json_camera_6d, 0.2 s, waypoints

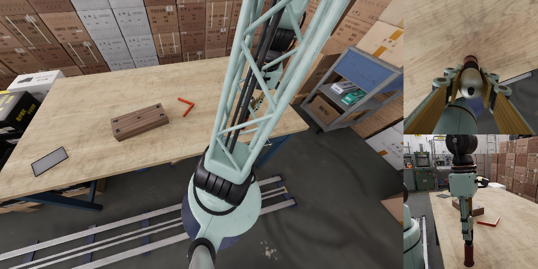R 247 -137 709, 2 53 85, 96 21 -15, 35. Base. Camera 668, 0 -57 -82
{"arm": {"position": [0.247, -0.137, 0.709], "rotation": [0.262, -0.820, 0.509, 0.965, 0.214, -0.152], "gripper": 0.035}, "base": [0.000, 0.000, 0.000]}

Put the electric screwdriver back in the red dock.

{"arm": {"position": [0.247, -0.136, 0.710], "rotation": [0.262, -0.815, 0.516, 0.965, 0.213, -0.154], "gripper": 0.062}, "base": [0.000, 0.000, 0.000]}
